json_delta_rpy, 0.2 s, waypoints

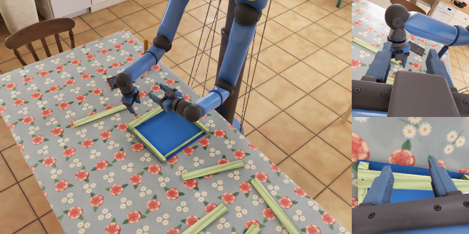R 522 -42 84, -25 -3 -97, -83 -52 23, 58. L 507 146 331, 14 -98 -13, -97 -16 18, 58. Base. Camera 1136 1106 1414, -41 -53 -74, -81 59 2

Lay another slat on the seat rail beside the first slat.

{"right": {"position": {"x": 10.0, "y": -26.6, "z": -0.7}, "rotation": {"roll": -8.2, "pitch": -0.4, "yaw": -29.4}}, "left": {"position": {"x": -0.1, "y": -0.3, "z": 0.1}, "rotation": {"roll": 0.0, "pitch": 0.0, "yaw": -0.3}}, "base": {"forward": 0.1, "left": -0.1, "turn_left": 0.0}}
